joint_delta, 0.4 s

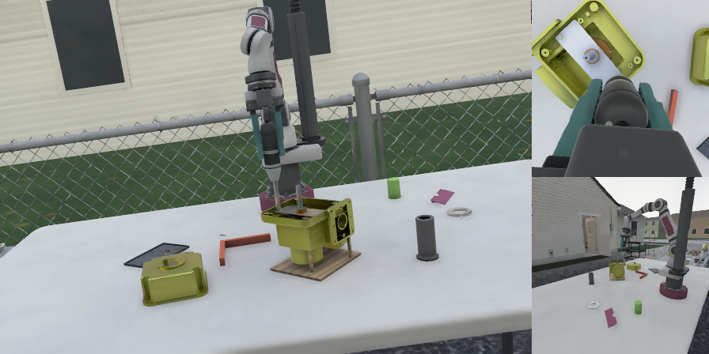R joints 4 21 86 -18 70 -26, 469 -29 1026, 22 0 -97, 3 -100 1, 36. Camera 1689 -28 1258, -97 -2 -23, 2 99 -14

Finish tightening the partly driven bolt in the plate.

R501498474494533487464
